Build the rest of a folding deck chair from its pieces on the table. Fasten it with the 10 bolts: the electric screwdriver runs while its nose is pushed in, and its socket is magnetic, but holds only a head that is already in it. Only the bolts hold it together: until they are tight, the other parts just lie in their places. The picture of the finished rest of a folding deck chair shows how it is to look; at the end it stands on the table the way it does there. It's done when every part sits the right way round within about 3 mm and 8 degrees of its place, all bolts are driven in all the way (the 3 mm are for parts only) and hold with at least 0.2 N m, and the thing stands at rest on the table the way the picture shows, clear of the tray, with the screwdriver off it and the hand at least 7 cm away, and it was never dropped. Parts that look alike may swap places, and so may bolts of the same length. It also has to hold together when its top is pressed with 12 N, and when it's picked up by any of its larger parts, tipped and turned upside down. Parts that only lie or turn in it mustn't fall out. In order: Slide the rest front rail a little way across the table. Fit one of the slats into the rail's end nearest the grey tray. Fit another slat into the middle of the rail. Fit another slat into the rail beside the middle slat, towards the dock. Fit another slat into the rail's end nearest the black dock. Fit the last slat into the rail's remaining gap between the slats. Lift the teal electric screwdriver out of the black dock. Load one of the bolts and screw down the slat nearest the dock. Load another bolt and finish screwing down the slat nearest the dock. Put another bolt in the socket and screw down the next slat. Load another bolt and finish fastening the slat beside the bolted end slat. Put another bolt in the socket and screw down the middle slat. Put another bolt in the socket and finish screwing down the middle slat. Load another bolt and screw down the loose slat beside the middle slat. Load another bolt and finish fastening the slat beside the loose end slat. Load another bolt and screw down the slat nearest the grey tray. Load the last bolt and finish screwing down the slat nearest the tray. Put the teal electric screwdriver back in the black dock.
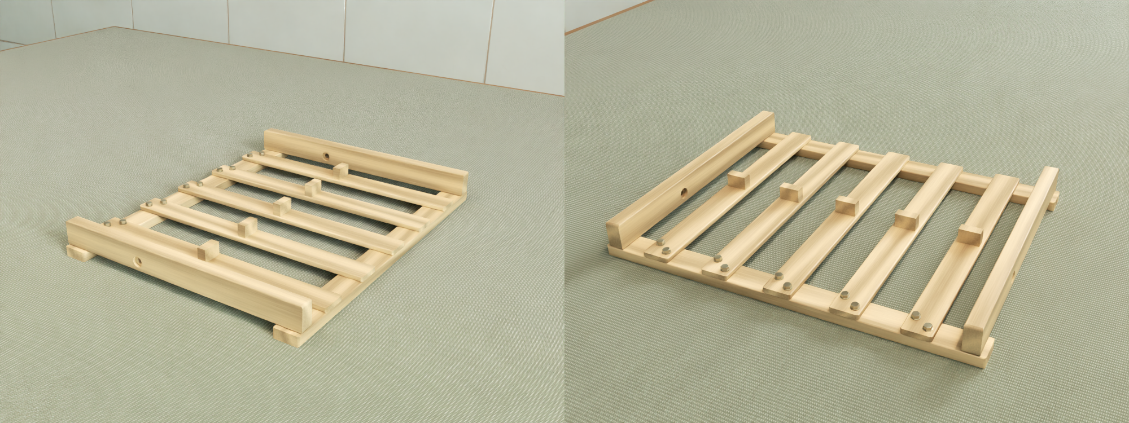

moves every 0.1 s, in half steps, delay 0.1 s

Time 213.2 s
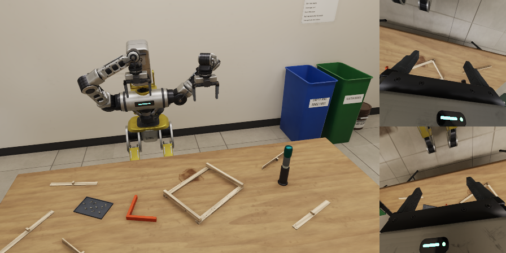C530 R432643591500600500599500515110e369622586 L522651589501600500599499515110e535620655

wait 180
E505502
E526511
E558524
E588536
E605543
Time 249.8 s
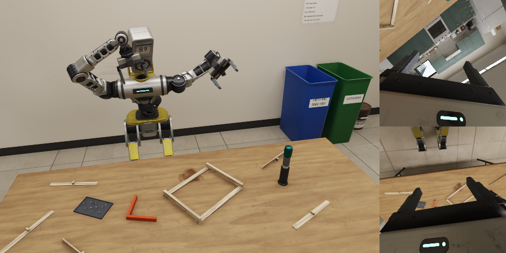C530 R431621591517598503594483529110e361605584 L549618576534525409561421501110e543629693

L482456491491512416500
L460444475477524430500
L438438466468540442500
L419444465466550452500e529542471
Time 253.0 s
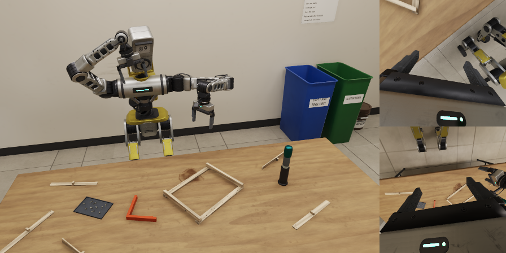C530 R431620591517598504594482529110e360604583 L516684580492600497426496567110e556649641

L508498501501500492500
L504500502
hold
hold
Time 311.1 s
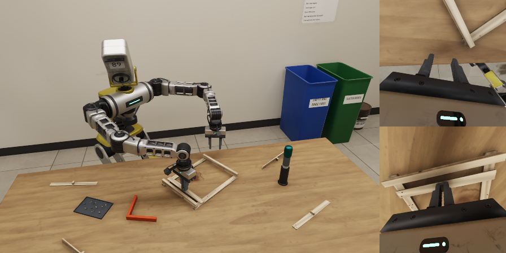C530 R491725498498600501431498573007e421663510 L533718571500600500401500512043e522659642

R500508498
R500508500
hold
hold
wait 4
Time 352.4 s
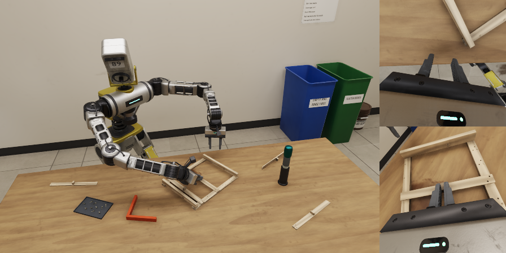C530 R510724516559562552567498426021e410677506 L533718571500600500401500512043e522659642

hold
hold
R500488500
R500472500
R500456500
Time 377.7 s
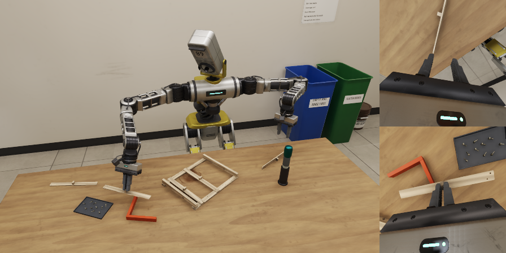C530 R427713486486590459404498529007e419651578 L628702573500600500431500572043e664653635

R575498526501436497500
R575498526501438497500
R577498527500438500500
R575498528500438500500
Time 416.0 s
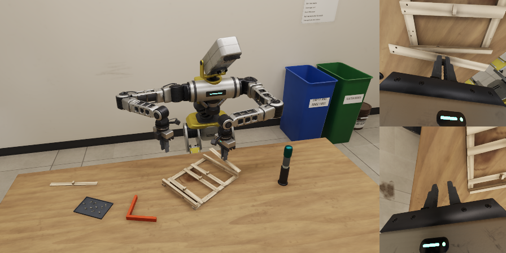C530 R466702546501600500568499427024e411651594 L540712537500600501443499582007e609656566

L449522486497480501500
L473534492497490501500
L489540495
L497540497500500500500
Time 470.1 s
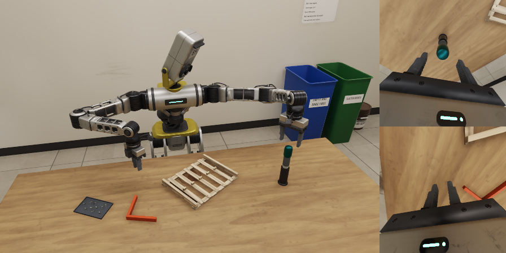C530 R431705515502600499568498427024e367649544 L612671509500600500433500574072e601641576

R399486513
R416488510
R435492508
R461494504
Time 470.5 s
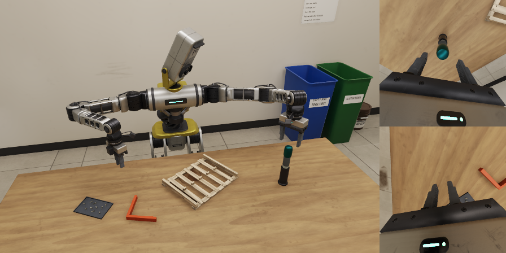C530 R413703518502600499568498427024e355650563 L612671509500600500433500574072e601641576

hold
hold
hold
hold
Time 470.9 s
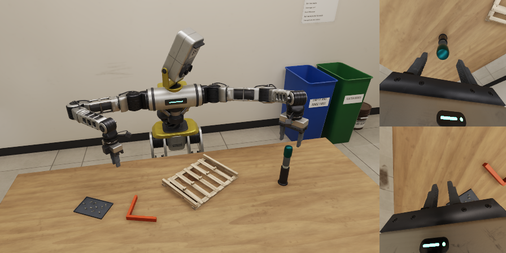C530 R408702518501600499568498427024e354650567 L612671509501600500433500574072e601641576

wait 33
E497501
E481505
E452514
E418524
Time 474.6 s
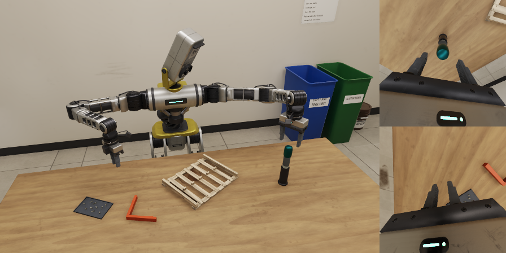C530 R408702518501600499568499427024e354650567 L612671509501600500433500574072e601641576

E388533
E368539
E361541
E369538
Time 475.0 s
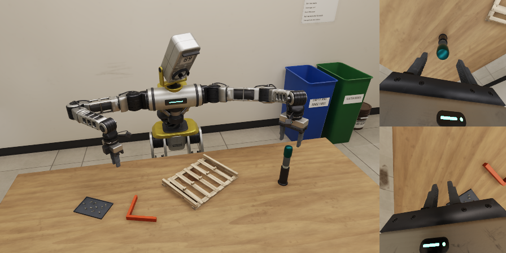C530 R408702518501600499568499427024e354650567 L612671509501600500433500574072e601641576

E390532
E423522
hold
hold
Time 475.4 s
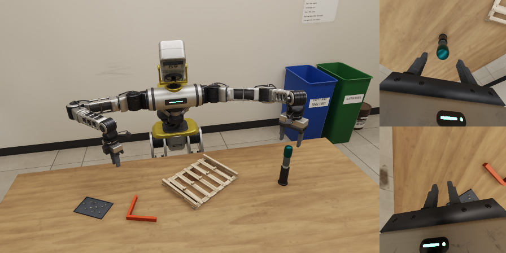C530 R408702518501600499568499427024e354650567 L612671509501600500433500574072e601641576

hold
hold
hold
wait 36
R498502498500500500503 L500502500
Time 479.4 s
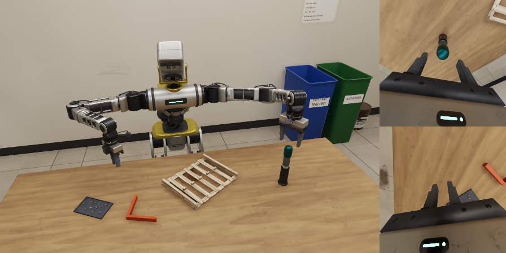C530 R408702518501600499568499427024e354650567 L612671509501600500433500574072e601641576

R488506486500504500500 L500510500
R477514471500510500493 L500522500
R465522451500532500500 L500538498
R454528433500558500491 L500550498
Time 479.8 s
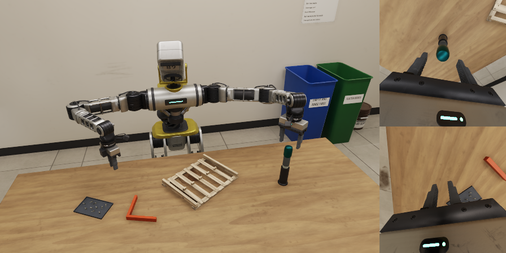C530 R405704514501600499563499422020e354650567 L612675509501600500433500574072e601642576

R444532422500576500500 L500556500
R440532418500586500497 L500556500
R438532416500592500500 L498546498
R438534414498592500497e521502455 L498534498
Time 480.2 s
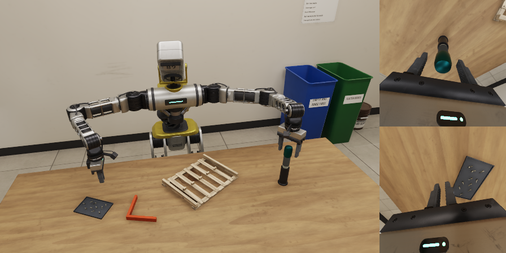C530 R394710499501600500518499402013e356651561 L612685509501600500433500574072e603646578

R438534416498588502500 L500522500
R442534418498582502500 L502512500500500500460
R456536437500560502500 L500506500500500500460
R469534457498534502500 L500502500500500500460
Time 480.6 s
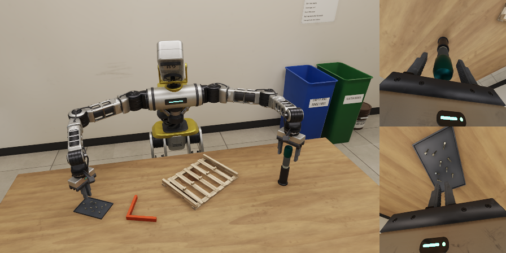C530 R380719480500600500449500414010e362653551 L612691508501600500433500574072e603648579

R483534476498514500500
R494534490498504500503
R500522496 L500498500500500500460
R500508500500500500496 L500498500500500500490
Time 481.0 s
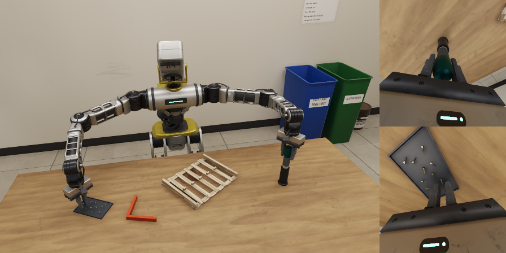C530 R376725475500600499440499420013e366656545 L612691509501600500433500574037e603648579

R500500500500500500500 L500498500500500500490
L500500498500500500490
hold
hold
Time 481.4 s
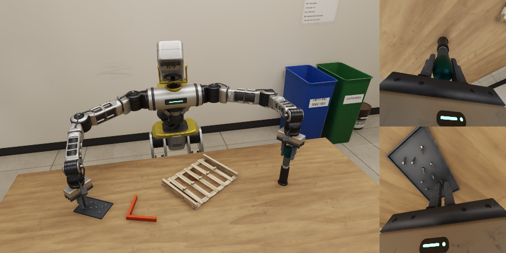C530 R376726475500600499440499420008e366656545 L612691509500600501433500574037e603648579

L500500500
L500498500
L500484500
L500462500
L500436500
L500422500
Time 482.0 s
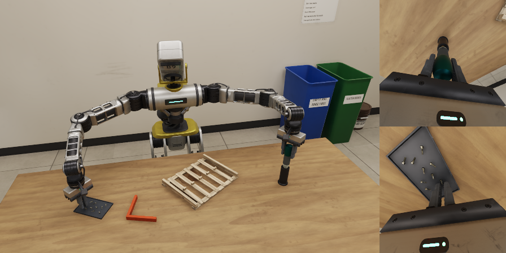C530 R376726475500600499440499420008e366656545 L612688509500600500433500574037e603647578

L498416500
L498418500
L500430500
L500446500e490466494
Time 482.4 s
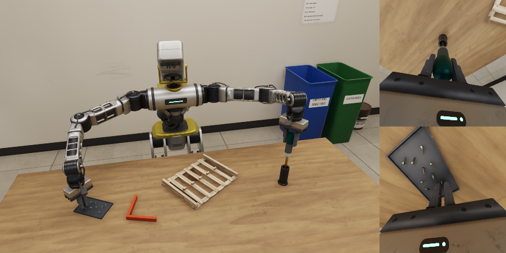C530 R376726475500600499440499420008e366656545 L612673509500600500433500574037e601641575

L498468500
hold
L500498500
hold
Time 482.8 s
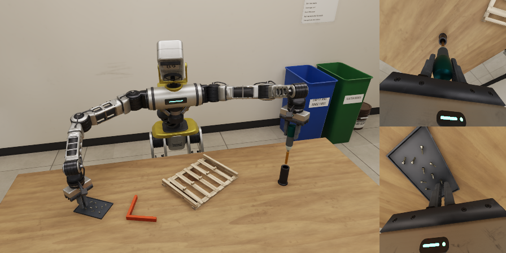C530 R376726475500600499440499420008e366656545 L612663509501600500433500574037e599636574

hold
hold
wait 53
R500502500 L494496500
R500510502 L480492499
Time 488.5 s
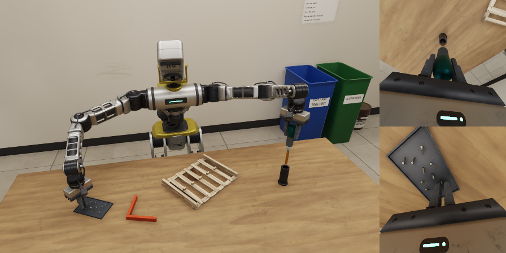C530 R376726475500600499440499420008e366656545 L612663509501600500433500574037e599636574

R500516502 L460486499e500484508
R500514500 L434482496e498472510
R500508500500500500503 L414480496e494466506
R500504502500500500503 L402484493e490466500
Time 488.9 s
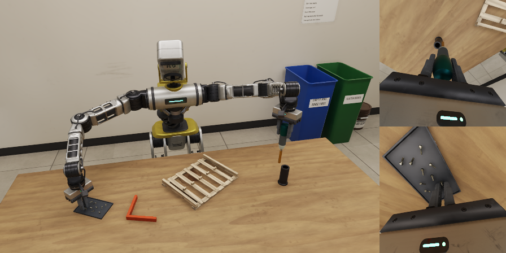C530 R376728475500600499440499420008e366656545 L603661508501600500433500574037e599633575

R500500500500500500496 L396488495
L392492495
L392496493
L390498493e477484471
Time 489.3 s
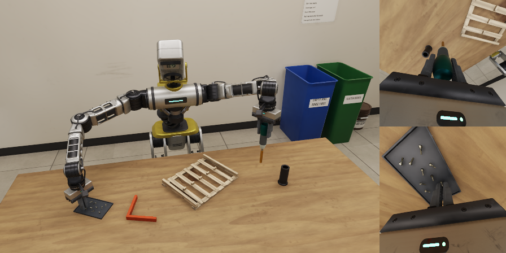C530 R376729475499600499440499420004e366656545 L578659507501600500433500574037e597628573

L390500495
L392498495
R500500500500500500495 L392496493
L392496493
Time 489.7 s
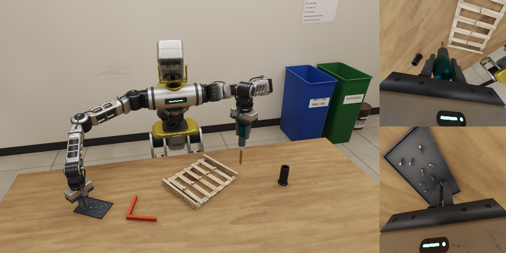C530 R376729475499600499440499420004e366656545 L557659506500600500433500574037e591625566

L392496495e451480459
L394498495
L394498493
L394496491
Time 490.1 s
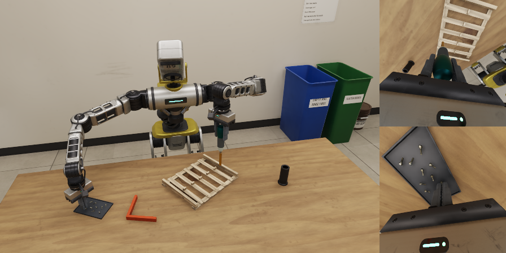C530 R377729475499600499440499420002e366657545 L531659504500600500433500574037e580621556

L396496493
L398496495
R498496502 L406498495
R498480502 L424498496e440486482
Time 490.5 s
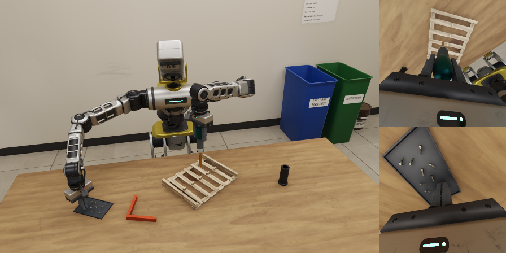C530 R376729475499600499440499420002e366657545 L508658503500600500433500574037e565619547

R504458500 L446498499
R522440505500498498500 L474496499
R548438509500494492500
R580460518502490482500
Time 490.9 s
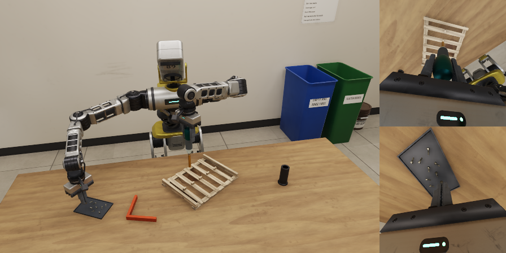C530 R380719476501600499441500419002e365654546 L498658502500600500433500574037e555617544

R603484523503486472500
R615496525503480464500
R617496525501476456500
R619494527499476454500
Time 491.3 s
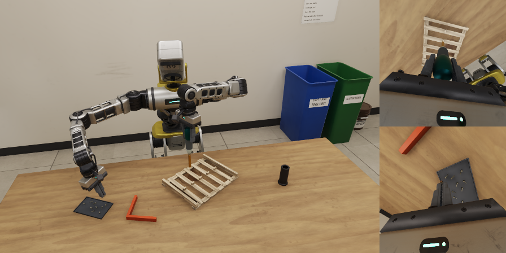C530 R402715481523597502453513412002e364654547 L498658502500600500433500575037e556617544

R619494527497476454500e504512496
R617494525495478454500
R615494525495480454500
R615492525493480454500
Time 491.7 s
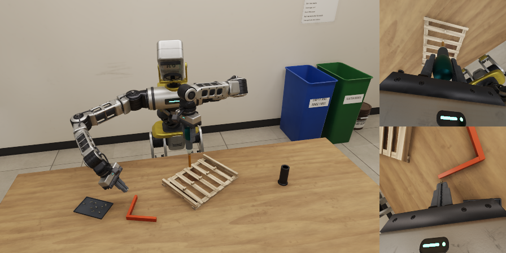C530 R428714487553584506475523406002e365657547 L498658502500600500433500574037e556617544

R613490525489480454500
R613490525487482452500
R611490525487486452500
R611490525487486454500e524542487
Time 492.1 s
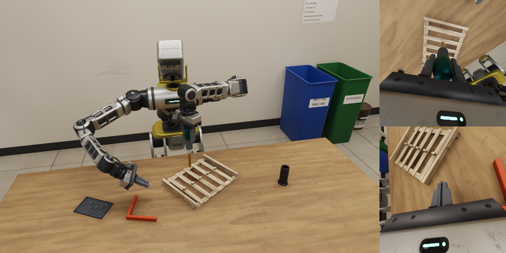C530 R450712491575565510495521402002e368664545 L498658502500600500433500575037e556617544

R611488525485488454500
R611488525485490454500
R607490525485492458500
R603492525487496466500
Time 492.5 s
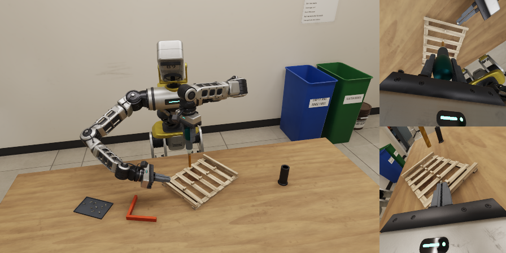C530 R477709498593533513511508401002e375676542 L498658502500600500433500575037e556617544

R595492523491498474500
R578494518494498486500
R554498511498500494500
R528500505
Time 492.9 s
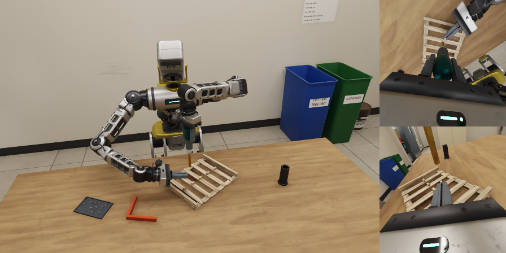C530 R495708502597519513514500401002e386687539 L498658502500600500433500575037e556617544

hold
hold
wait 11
L500500502
L500508504
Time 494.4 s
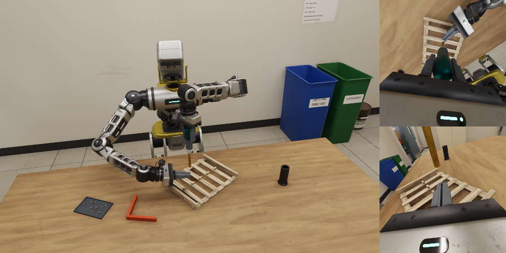C530 R498708502597518513513500401002e388688538 L498658502500600500433500575037e556617544

L502518508
L504522508
L504520506500498500500
L500512504
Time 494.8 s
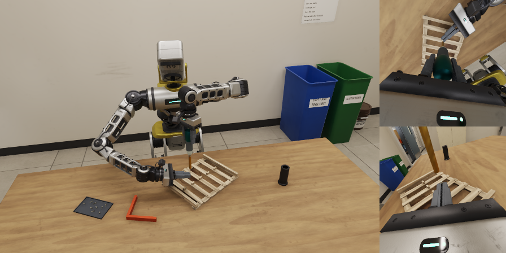C530 R498708502597518513513500401002e388688538 L499662504500600500433500575037e557618544

hold
L500498502
hold
hold
hold
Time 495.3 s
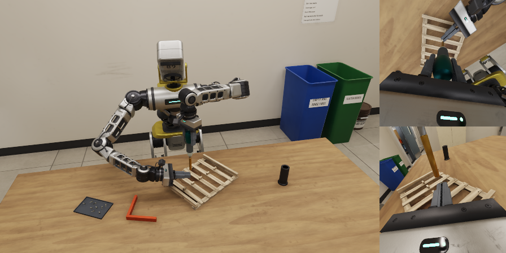C530 R498708502597518513513500401002e388688538 L499664504500600500433500574037e558619544

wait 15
L498502496
L496510492
L494512492
L496508496
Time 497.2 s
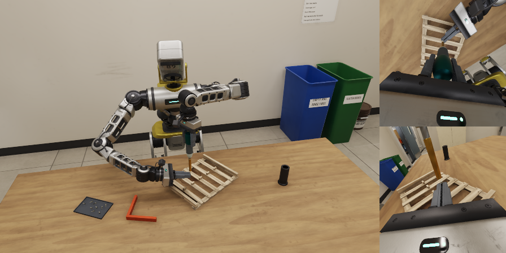C530 R498708502597518513513500401002e388688538 L498665503500600500433500574037e558620544

L500504500
L502504500
L500502500
L500502500
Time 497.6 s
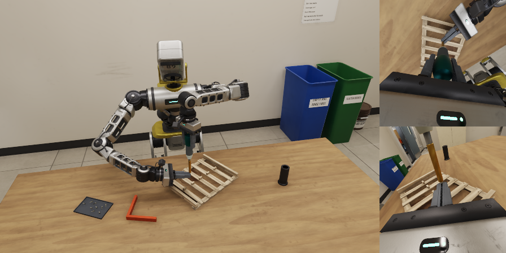C530 R498708502597518513513500401002e388688538 L498667503500600500433500574037e557620543

L500502500500510500500
L500500500500524500500
R500498500 L500500500500532500500
L500498500500534500500
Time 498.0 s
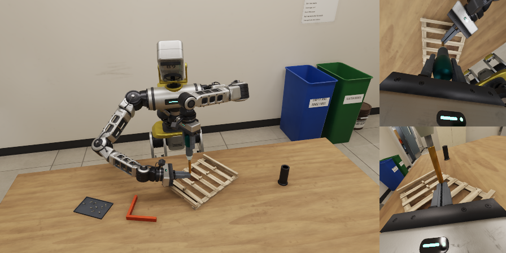C530 R498708502597518513513500401002e388688538 L498667503500600500442500581037e557621543

L500498500500534500500
L500498500500536500500
L500498500500536500500
L500498500500534500500
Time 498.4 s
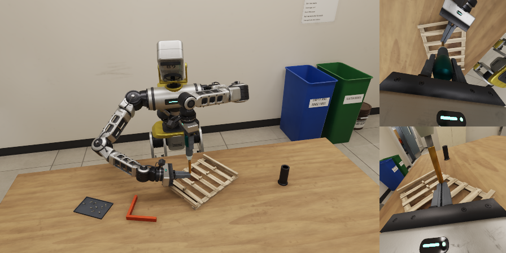C530 R498708502597518513513500401001e388687538 L498667502500600500466500594037e557622542

L500498500500534500500
L500498500500534500500
L500498500500534500500
L500498500500534500500
